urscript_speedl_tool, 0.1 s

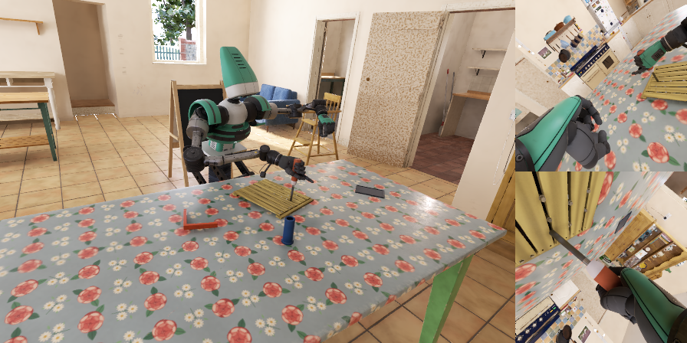R 232 502 1185, 45 6 -89, 84 29 45, 0, tips 32 78 94, 29 110 121, 5 34 71, -9 30 66, -22 28 65. L 388 416 1538, 6 96 -25, -21 26 94, 3, tips 18 -34 107, 18 -60 108, 6 -43 74, -10 -40 66, -21 -39 59. Base. Camera 1424, 2 38 92, 100 -6 0

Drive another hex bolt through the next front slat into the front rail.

speedl(in_tool([0.000, 0.000, 0.000, 0.00, 0.00, 0.00]), a=5) # right
rq_move(255) # right
set_thumb([0.000, 0.000, 0.000]) # right
set_index([0.000, 0.000, 0.000]) # right
set_middle([0.000, 0.000, 0.000]) # right
set_ring([0.000, 0.000, 0.000]) # right
set_little([0.000, 0.000, 0.000]) # right
speedl(in_tool([0.000, 0.000, 0.000, 0.00, 0.00, 0.00]), a=5) # left
rq_move(248) # left
set_thumb([0.000, 0.000, 0.000]) # left
set_index([0.000, 0.000, 0.000]) # left
set_middle([0.000, 0.000, 0.000]) # left
set_ring([0.000, 0.000, 0.000]) # left
set_little([0.000, 0.000, 0.000]) # left
set_base([0.000, 0.000, 0.00])
